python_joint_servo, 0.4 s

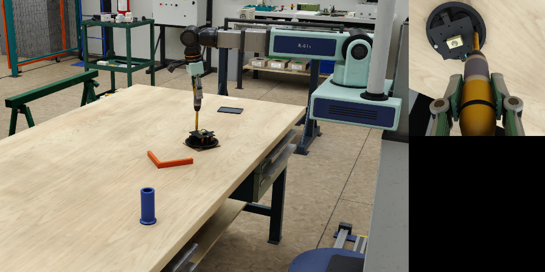R joints -14 91 70 70 -6 -98 -27, 611 114 961, -9 -12 -99, 64 -77 4, 30. Torso joints 685. Base. Camera -200 1900 1488, 38 -86 -34, -91 -41 2
arm.servo_j([-0.241, 1.589, 0.070, 0.070, -0.099, -1.709, -0.463])
arm.gripper.move(0.030)
torso.move(0.685)
base.move(0.000, 0.000, 0.000)

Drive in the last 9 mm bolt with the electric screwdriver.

arm.servo_j([-0.240, 1.582, 0.070, 0.070, -0.100, -1.708, -0.463])
arm.gripper.move(0.000)
